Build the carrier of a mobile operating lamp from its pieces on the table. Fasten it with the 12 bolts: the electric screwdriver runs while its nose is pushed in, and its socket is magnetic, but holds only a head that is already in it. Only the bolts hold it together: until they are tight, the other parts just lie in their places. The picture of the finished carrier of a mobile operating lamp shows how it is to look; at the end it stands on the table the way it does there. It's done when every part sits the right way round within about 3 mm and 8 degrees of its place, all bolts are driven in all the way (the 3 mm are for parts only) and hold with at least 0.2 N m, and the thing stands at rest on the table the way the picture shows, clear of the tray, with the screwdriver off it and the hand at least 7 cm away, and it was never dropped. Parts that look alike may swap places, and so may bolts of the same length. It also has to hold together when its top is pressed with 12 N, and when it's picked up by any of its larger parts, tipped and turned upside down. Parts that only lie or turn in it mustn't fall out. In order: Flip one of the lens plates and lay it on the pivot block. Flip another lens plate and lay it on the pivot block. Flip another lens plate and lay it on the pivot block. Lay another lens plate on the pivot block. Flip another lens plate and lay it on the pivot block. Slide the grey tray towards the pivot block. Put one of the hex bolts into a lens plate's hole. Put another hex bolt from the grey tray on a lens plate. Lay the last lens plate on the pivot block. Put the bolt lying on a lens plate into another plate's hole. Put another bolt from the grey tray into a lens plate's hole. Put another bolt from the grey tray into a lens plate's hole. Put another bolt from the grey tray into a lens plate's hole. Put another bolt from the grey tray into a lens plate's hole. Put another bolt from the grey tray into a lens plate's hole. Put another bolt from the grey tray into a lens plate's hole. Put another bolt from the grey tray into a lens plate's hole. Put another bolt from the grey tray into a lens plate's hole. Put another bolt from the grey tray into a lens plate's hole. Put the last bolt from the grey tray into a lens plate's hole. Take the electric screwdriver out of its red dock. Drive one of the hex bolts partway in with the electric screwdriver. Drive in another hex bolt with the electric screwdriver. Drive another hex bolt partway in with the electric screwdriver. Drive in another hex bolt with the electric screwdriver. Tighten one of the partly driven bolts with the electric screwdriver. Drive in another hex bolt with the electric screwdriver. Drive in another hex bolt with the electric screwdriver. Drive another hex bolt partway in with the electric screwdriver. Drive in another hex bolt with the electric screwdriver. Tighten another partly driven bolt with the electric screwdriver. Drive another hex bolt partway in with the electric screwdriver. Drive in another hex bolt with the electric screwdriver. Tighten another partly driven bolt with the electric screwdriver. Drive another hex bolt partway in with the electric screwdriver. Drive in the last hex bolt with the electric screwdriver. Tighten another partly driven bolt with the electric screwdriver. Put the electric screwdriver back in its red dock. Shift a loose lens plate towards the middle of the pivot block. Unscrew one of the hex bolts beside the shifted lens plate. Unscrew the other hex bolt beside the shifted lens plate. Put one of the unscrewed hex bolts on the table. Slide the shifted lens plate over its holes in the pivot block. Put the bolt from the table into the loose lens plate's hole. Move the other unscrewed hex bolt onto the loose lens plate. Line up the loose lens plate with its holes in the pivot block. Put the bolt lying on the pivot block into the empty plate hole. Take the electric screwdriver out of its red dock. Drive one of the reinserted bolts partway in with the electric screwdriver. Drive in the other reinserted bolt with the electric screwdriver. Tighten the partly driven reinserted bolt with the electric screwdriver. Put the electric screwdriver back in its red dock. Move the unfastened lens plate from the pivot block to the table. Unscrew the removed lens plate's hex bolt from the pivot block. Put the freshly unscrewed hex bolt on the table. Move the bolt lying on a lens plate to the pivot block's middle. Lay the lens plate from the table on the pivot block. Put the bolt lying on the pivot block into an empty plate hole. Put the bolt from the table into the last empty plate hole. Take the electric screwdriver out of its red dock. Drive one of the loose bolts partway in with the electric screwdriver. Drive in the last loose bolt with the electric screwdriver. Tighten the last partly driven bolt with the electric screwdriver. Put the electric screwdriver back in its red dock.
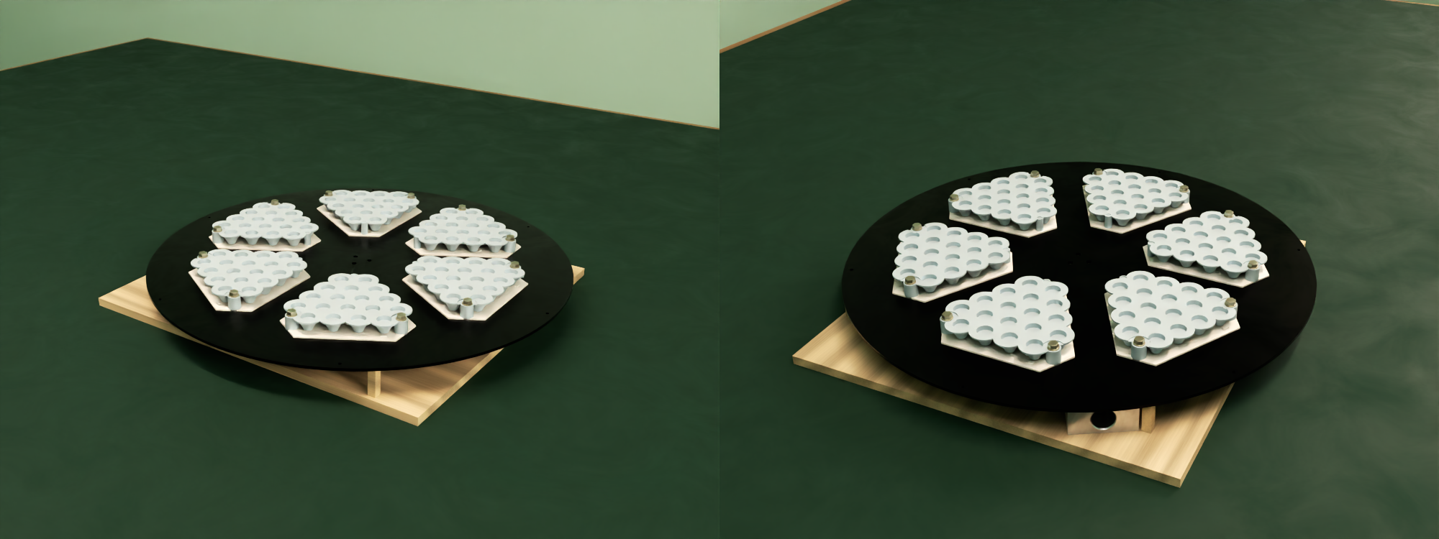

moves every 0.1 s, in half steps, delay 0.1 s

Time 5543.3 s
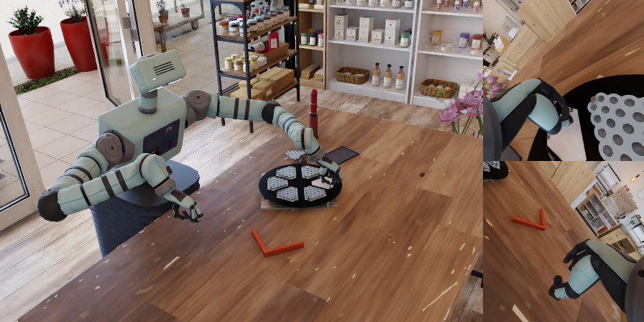C529 R444717553502600500589498454018t514518591i514560592m505536562e353688541 L566744635497600501400497508000t515467590i515453592m505462554e517701707

L496496501500450500500
L496498501500448500500
L497498500501448501500
L496496499501448501500
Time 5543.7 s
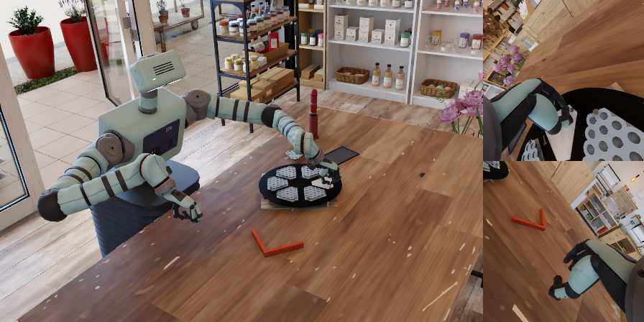C529 R444717553502600500589498454018t514518591i514560592m505536562e353688541 L566744635497600499405497469000t515467590i516454591m505462554e517701698

L496496499503448500500
L497496500501448499500
L496498501500452500500
L496496501501464501500
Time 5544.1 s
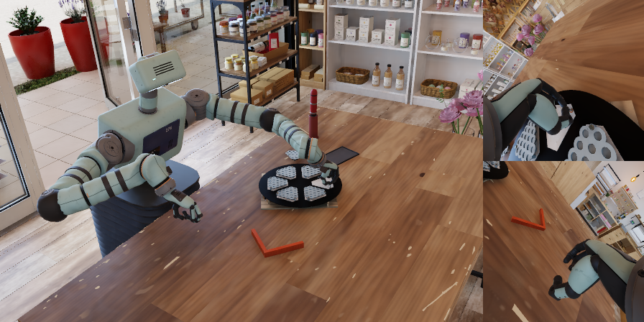C529 R444717553502600500589498454018t514518591i514560592m505536562e353688541 L565744635498600498424497435000t515467590i516454592m505462554e515701688

L497496500501476501500
L497496500500488500500
hold
hold
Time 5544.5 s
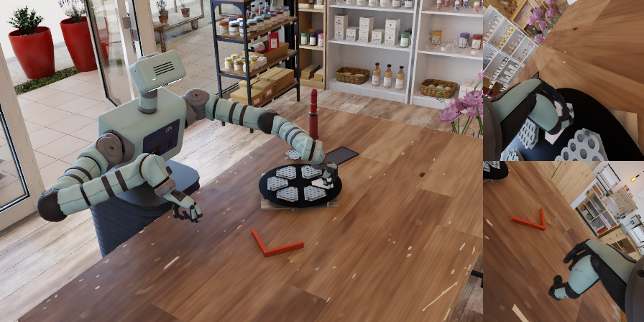C529 R444717553502600500589498454018t514518591i514560592m505536562e353688541 L565744635498600498432497427000t515467590i516454592m505462554e513700684

Lt500497499
hold
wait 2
Lt500499499i500502499
Lt500501500i500499500
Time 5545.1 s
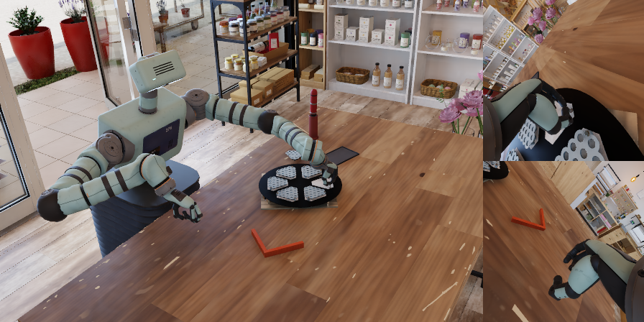C529 R444717553502600500589498454018t514518591i514560592m505536562e353688541 L565744635498600498432497427000t514467590i515453592m505462554e513700684

hold
Lt500503500i500498500
Lt500503500i500497500
Lt500505500i499495500m500500501
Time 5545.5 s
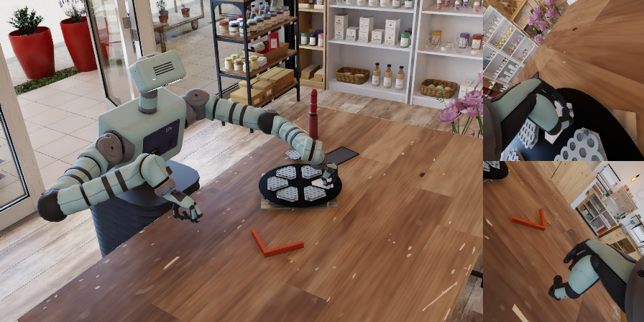C529 R444717553502600500589498454018t514518591i514560592m505536562e353688541 L565744635498600498431497427000t514469590i515451592m505462554e513700684

Lt500505500i499495500m500501504
Lm500501506
Lm500501506
Lm500500505
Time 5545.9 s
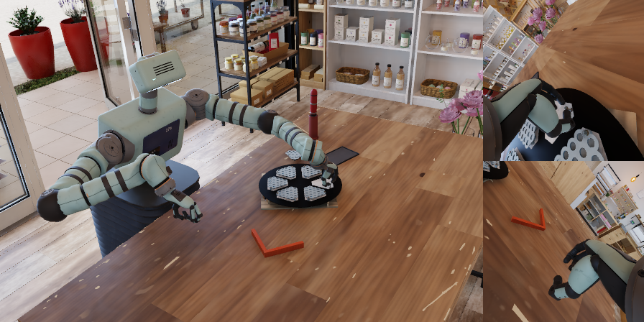C529 R444717553502600500589498454018t514518591i514560592m505536562e353688541 L565744635498600498431497427006t514474590i515446592m505464559e513700684

Lm500500502
Lm500500502
hold
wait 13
L497498503500506500500
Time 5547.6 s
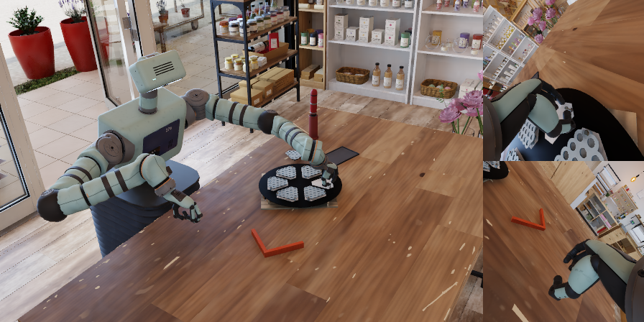C529 R444717553502600500589498454018t514518591i514560592m505536562e353688541 L565744635498600498431497427007t514475590i515446592m505464562e513700684

L499498504500520500500
L499496504500536500500
L499496504500556500500e512502550
L499498504499568501500
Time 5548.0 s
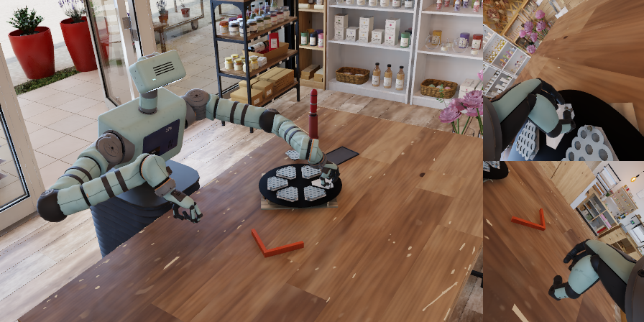C529 R444717553502600500589498454018t514518591i514560592m505536562e353688541 L565744635497600500414498449007t514474590i515446592m505464562e516701692

L500496503499572501500
L500496503500572500500
L499498501500572500500
L499496501499572501500
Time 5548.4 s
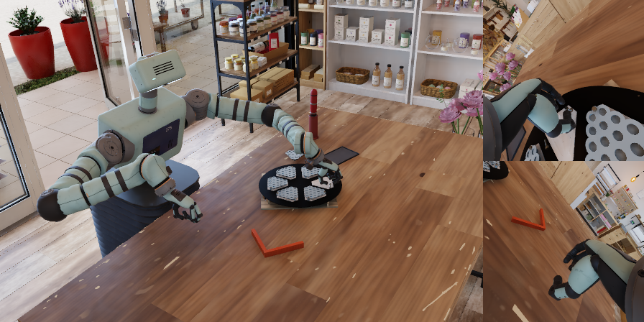C529 R444717553502600500589498454018t514518591i514560592m505536562e353688541 L566744634497600502400497502007t514474590i515446592m505464562e517702705

L500496503499572501500
L501496501497572500500
L500496500497572500500
L499496501499572501500
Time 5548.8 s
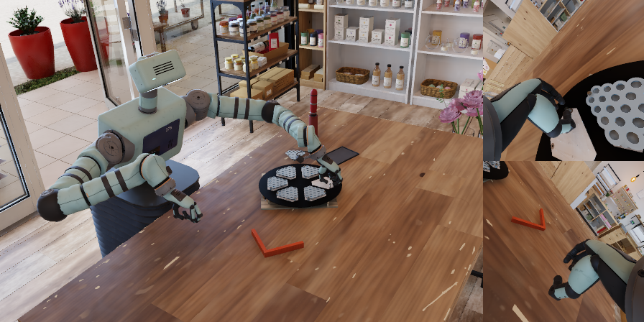C529 R444717553502600500589498454018t514518591i514560592m505536562e353688541 L566744633498600503416497554007t514474590i515446592m505464562e517702715

L500496503499572501500
L500496503499572501500
L500496503499572501500
L499496501499566501500
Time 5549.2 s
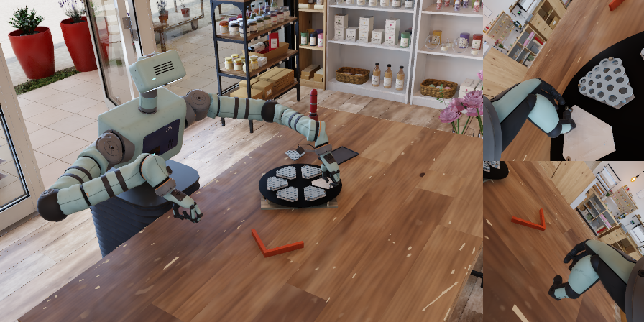C529 R444717553502600500589498454018t514518591i514560592m505536562e353688541 L567743633499600504457496590007t514474590i515446592m505464562e516703715

L499496501500552500500
L497496500500536500500
hold
L497498500499504499500
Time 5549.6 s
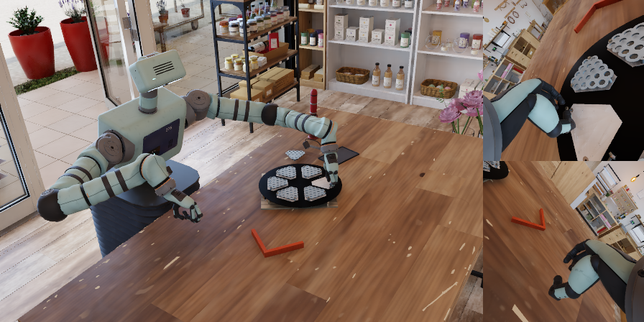C529 R444717553502600500589498454018t514518591i514560592m505536562e353688541 L566743632500600504484496599007t514474590i515446592m505464562e516704711

hold
L499496501500500500500
hold
hold
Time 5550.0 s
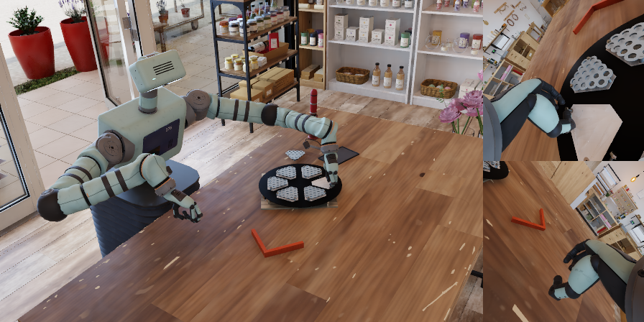C529 R444717553502600500589498454018t514518591i514560592m505536562e353688541 L566743632500600503485497599007t514474590i515446592m505464562e516705711

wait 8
Lt501496501i501505500
hold
Lt500496500i500505500
Lt500497500i501506500
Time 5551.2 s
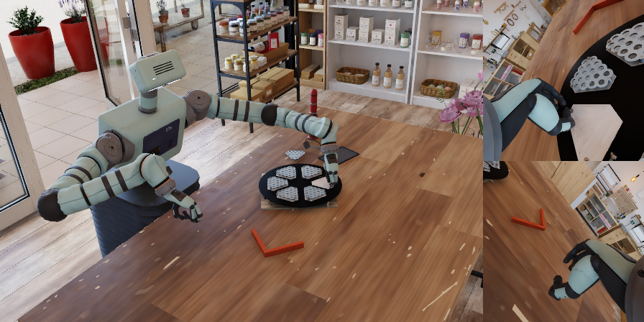C529 R444717553502600500589498454018t514518591i514560592m505536562e353688541 L566743632500600503485497599001t515471591i515451592m505464562e516705711

Li501505500
Lt500498500i501506500
Lt500497500i500504499
L497498503t500496500i500501499
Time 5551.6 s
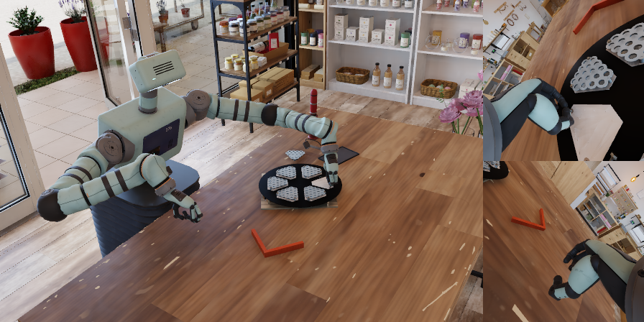C529 R444717553502600500589498454018t514518591i514560592m505536562e353688541 L566743632500600503485497599000t515469591i516455593m505464562e516705711

Lt500498500
Lt501499498i501504497m500500499
Lt501497497i501507496m500500497
hold
Lt500497498i501506497m500500497
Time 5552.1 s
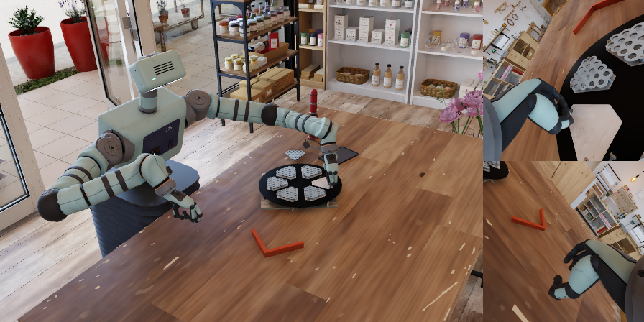C529 R444717553502600500589498454018t514518591i514560592m505536562e353688541 L566743632500600503485497599000t515468590i516454592m505464561e516705711

Lm500500497
hold
L497498503m500500497
L499500504
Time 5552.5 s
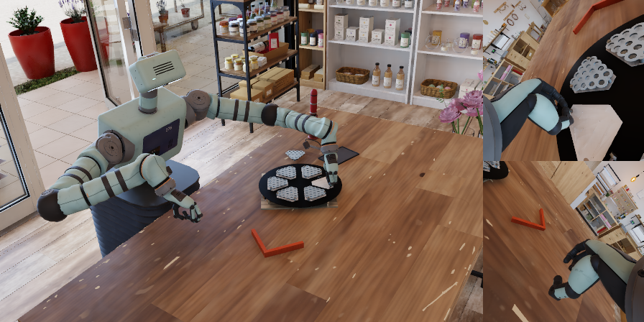C529 R444717553502600500589498454018t514518591i514560592m505536562e353688541 L566743632500600503485497599000t515467589i516455592m505464557e516705711

Lm500500498
L499498504500496500500m500499498
L497498506500484500500
L497498506500472500500
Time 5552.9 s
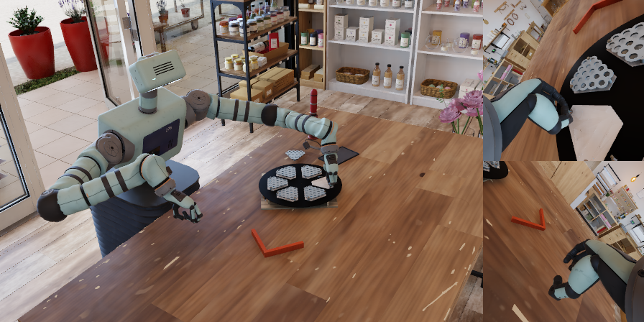C529 R444717553502600500589498454018t514518591i514560592m505536562e353688541 L566744632500600503482497598000t515466589i516456592m505463555e516705712

L500498506500460500500
L500496506500450500500
L499498504500448500500
L499498504500448500500
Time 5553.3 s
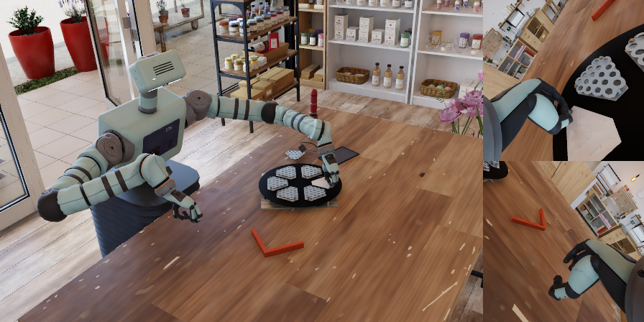C529 R444717553502600500589498454018t514518591i514560592m505536562e353688541 L567744633499600504451496587000t515466589i516456592m505463554e516703716

L497498503500446500500
L497496503499446499500
L499496504499448499500
L499496504500448500500t500499500
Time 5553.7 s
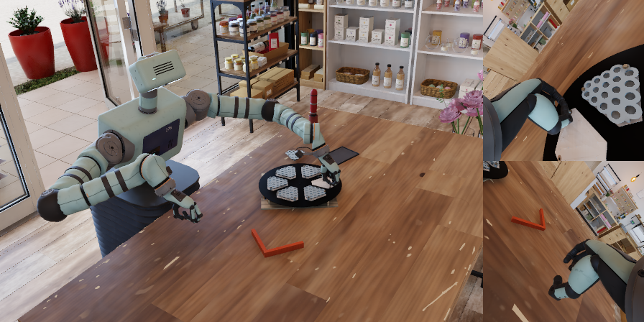C529 R444717553502600500589498454018t514518591i514560592m505536562e353688541 L567744633498600502421497561000t515466589i516456592m505463554e517701715

L497496503500446500500e503492472
L497496503501446499500
L497496503501448499500
L497498503500448500500i500504498
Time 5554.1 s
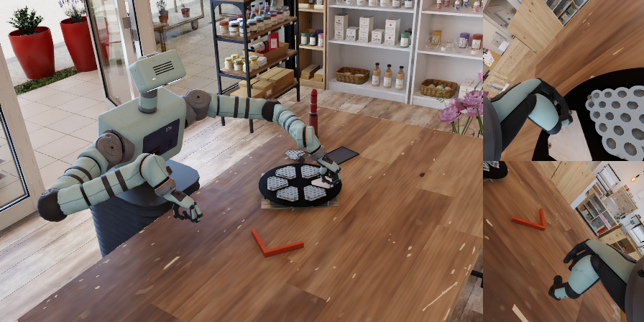C529 R444717553502600500589498454018t514518591i514560592m505536562e353688541 L567744634497600502403497524000t515466589i516457591m505463554e517700710

L497498503500448500500
L497498503500448500500
L497496503500448500500
L497496503501448499500t501498499
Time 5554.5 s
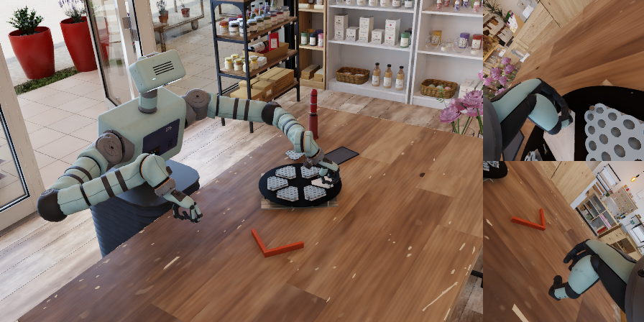C529 R444717553502600500589498454018t514518591i514560592m505536562e353688541 L566744635496600500401497484000t515467589i516458591m505463554e517700701

L499496501501448499500
L499496501500448500500
L496496501500448500500t500497499
L496496501499452499500
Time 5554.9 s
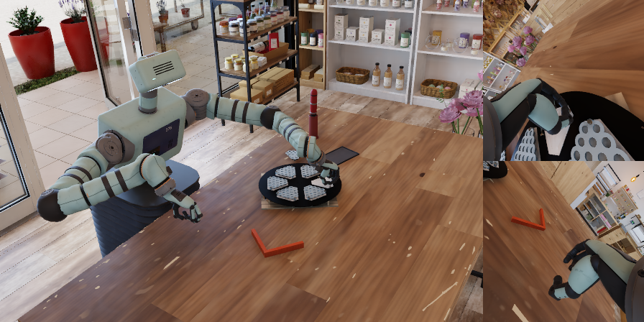C529 R444717553502600500589498454018t514518591i514560592m505536562e353688541 L565744635497600499416497447000t515467589i516458591m505463554e515699689

L497496503500464497500
L497496503501476499500i501504498
L497496503500488500500
hold
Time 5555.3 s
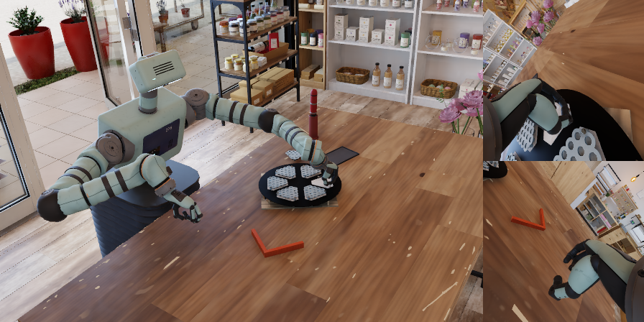C529 R444717553502600500589498454018t514518591i514560592m505536562e353688541 L565744635498600499431497427000t515466589i516458591m505463554e513699683

hold
L497498503
hold
hold
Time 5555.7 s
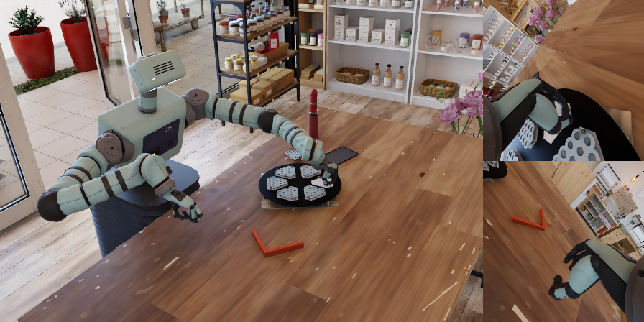C529 R444717553502600500589498454018t514518591i514560592m505536562e353688541 L565744635498600498432497427000t515467589i517458591m505463554e513699684

hold
Lt500498499i500502498
Lt500503500i499496499m500501504
Lt500507501i498490500m500501507
Lt500508501i498489500m500500505
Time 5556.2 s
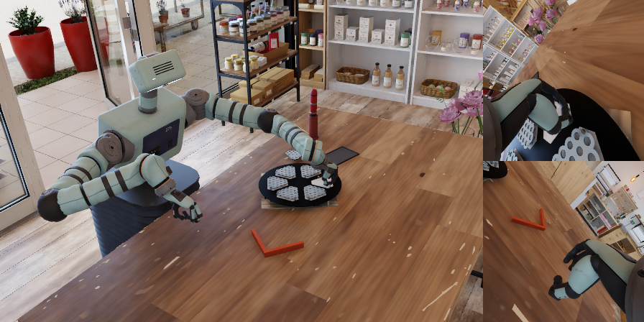C529 R444717553502600500589498454018t514518591i514560592m505536562e353688541 L565744635498600498431497427000t515468589i516456591m505463556e513699683

Li499490501m500500502
Lm500500502
Li500498500m500500502
Li500501500m500500502
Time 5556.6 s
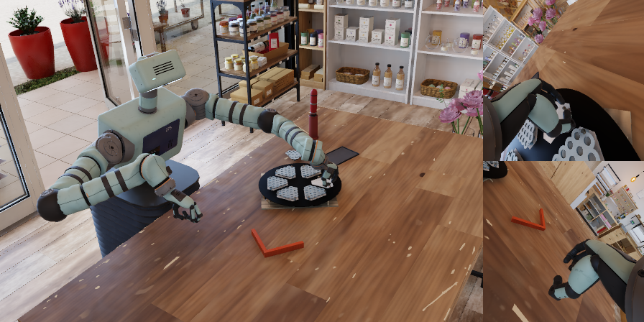C529 R444717553502600500589498454018t514518591i514560592m505536562e353688541 L565744635498600498431497427007t515474590i515445592m505464561e513699684

Li500501500
Lm500500501
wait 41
L497496503500502500500
L497496503500516500500
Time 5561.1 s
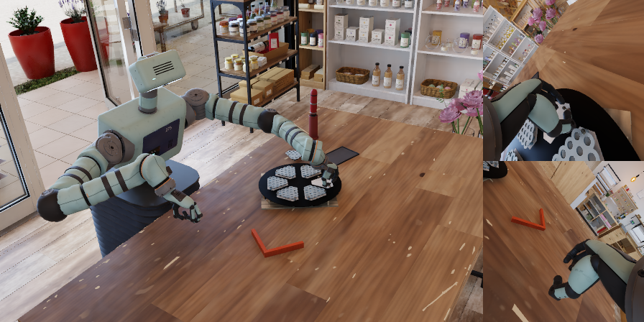C529 R444717553502600500589498454018t514518591i514560592m505536562e353688541 L565744635498600499431497428008t515475590i515446592m505464562e514699684

L499496504500532500500
L500496506499550501500
L500498506499566501500
L500498506500572500500e512502564
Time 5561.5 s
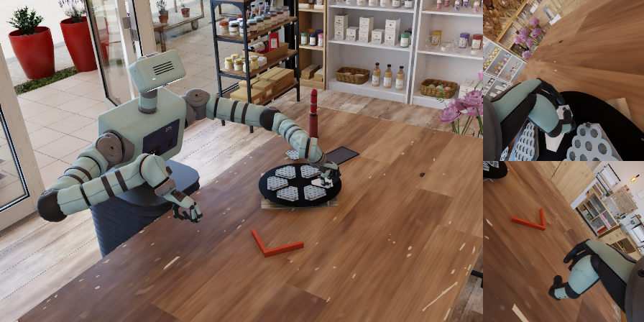C529 R444717553502600500589498454018t514518591i514560592m505536562e353688541 L566744635497600500410497457008t515475590i515446592m505464562e516700694

L499496504500572500500
L500496503499572501500
L501496504499572501500
L500498503499574501500
